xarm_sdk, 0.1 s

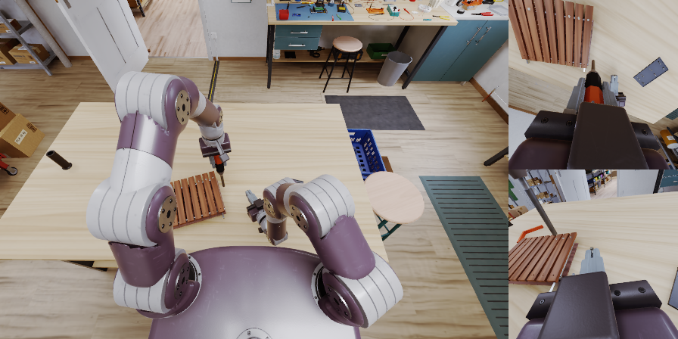R 437 34 876, 84 48 -25, 49 -87 -3, 2. L 467 142 1065, -1 1 -100, 30 -96 -2, 31. Base. Camera 14 2 1707, 55 1 -83, 2 -100 0
right.set_servo_cartesian([436.6, 34.2, 875.7, -173.8, -75.6, 23.6])
right.set_gripper_position(17)
left.set_servo_cartesian([466.9, 142.1, 1064.6, -179.1, 0.4, 17.2])
left.set_gripper_position(277)
base.move(0.0, 0.0, 0.0)

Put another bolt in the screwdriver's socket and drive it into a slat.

right.set_servo_cartesian([431.3, 34.0, 880.5, -178.6, -82.2, 29.3])
right.set_gripper_position(0)
left.set_servo_cartesian([463.4, 105.4, 1072.7, -179.6, 0.6, 8.2])
left.set_gripper_position(0)
base.move(0.0, -0.1, 0.0)
